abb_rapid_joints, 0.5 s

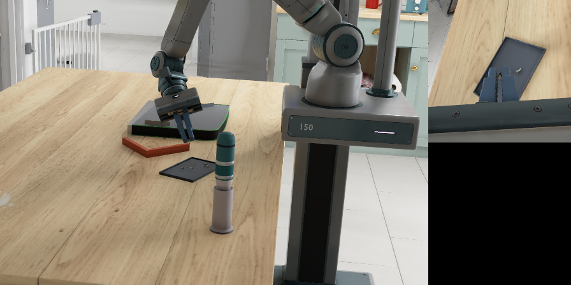R joints 73 45 -9 115 64 64 43, 289 -361 79, 68 36 -64, 19 -93 -32, 6. Torso joints 506. Base. Camera 1964 -151 581, -95 -8 -29, -10 99 4
MoveAbsJ [72.5,45.4,-9.1,115.5,64.2,63.5,43.3], vmax, fine, tool0;
g_MoveTo 6.0;
Set_torso [505.9];
Set_base [0.0,0.0,0.0];

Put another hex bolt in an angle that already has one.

MoveAbsJ [70.5,39.4,-16.8,120.9,62.8,59.1,60.1], vmax, fine, tool0;
g_MoveTo 0.0;
